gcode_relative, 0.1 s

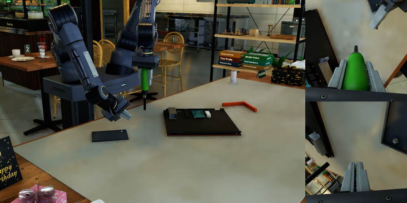R 428 -149 56, -4 78 -62, -46 -57 -68, 2. L 448 -60 197, 0 -1 -100, -93 -38 1, 31. Base. Camera 1395 -1073 546, -63 71 -30, 75 67 1

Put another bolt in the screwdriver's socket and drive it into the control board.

T1 G91 G1 X1.6 Y7.6 Z-1.7 A2.0 B7.6 C-5.0 S0.3
T2 G91 G1 X0.0 Y0.0 Z0.0 A0.0 B0.0 C0.0 S0.4
